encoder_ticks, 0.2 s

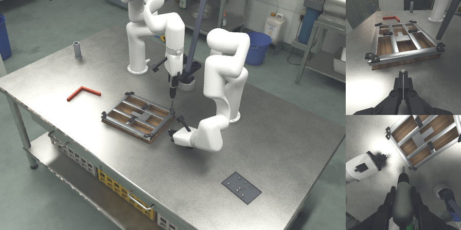R joints 51 14 12 90 -3 76 92, 319 151 1048, 0 0 -100, -47 -88 0, 31. L joints 7 25 -24 137 68 82 -165, 402 229 812, -8 -91 -41, -100 9 0, 2. Camera 1370 960 1989, -60 -46 -66, -63 78 3
2632,2206,2183,3073,2017,2917,3093,31,2129,2336,1780,3609,2823,2981,172,2

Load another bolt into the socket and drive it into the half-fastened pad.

2623,2275,2188,2977,2002,2945,2989,0,2128,2336,1780,3608,2823,2982,171,0
